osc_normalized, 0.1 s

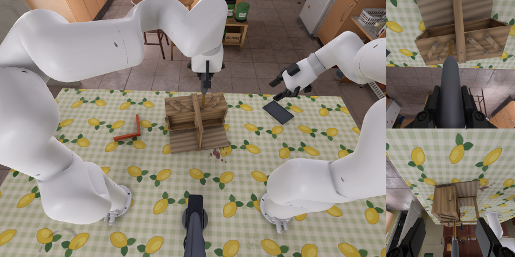R 480 -326 254, 0 57 -82, -100 -1 0, 75. L 459 -20 349, 32 1 -95, -3 100 0, 31. Camera -90 3 796, 55 2 -83, 4 -100 0

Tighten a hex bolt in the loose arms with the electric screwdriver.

[0.000, 0.000, 0.000, 0.000, 0.000, 0.000, -0.68, 0.001, -0.003, -0.002, 0.000, 0.000, 0.000, 0.98]
